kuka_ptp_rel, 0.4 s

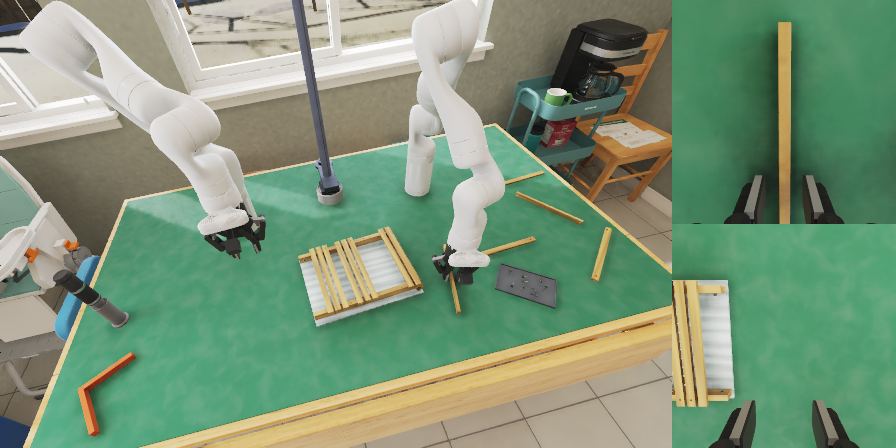R joints -44 26 -76 106 -153 -70 -37, 401 -261 251, 0 0 -100, 7 -100 0, 41. L joints 24 40 23 112 -28 33 34, 474 266 30, 0 0 -100, -29 -96 0, 27. Camera 908 -95 795, -69 8 -72, 21 97 -10

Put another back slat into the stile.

L: PTP_REL {A1 0.03, A2 0.11, A3 -0.04, A4 -0.05, A5 -0.03, A6 -0.03, A7 -0.03}
L: GRIP(0.0)
